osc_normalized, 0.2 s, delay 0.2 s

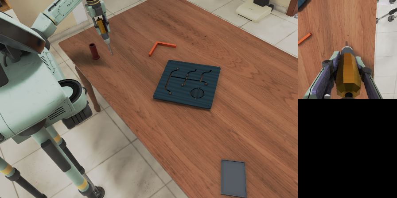R 583 412 265, 1 -7 -100, -100 6 -2, 33. Base. Camera 178 -700 1014, 31 57 -76, 80 -58 -11

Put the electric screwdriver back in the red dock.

[-0.059, 0.226, 0.038, 0.048, 0.022, -0.001, 1.00, 0.000, 0.000, 0.000]
